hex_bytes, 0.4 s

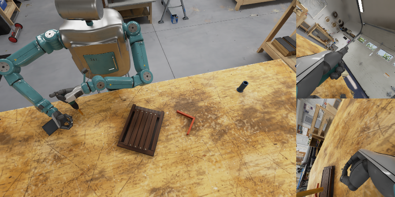R -478 849 384, 100 -2 -1, 1 62 -79, 0, tips 18 39 106, 19 51 108, 7 44 70. L -481 600 426, -99 -4 10, 10 5 99, 0, tips 65 -95 80, 22 -32 66, 5 -29 64. Base. Camera 961, -2 84 54, 100 3 0

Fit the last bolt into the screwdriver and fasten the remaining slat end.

7CA781915A8880F5CCFFF8008008008008008008008008007F68608767898377F1FFF800800800800800800800800800800800800
